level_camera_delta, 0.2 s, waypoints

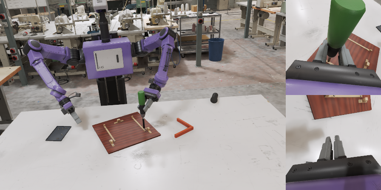R -433 736 1236, 52 78 -35, 29 -55 -78, 10. L -48 646 1185, -54 50 -68, -78 0 62, 31. Base. Camera 1562, -3 43 90, 100 7 0

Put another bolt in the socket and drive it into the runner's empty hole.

R476501504495481516500 L500499501500500500469 B500500500
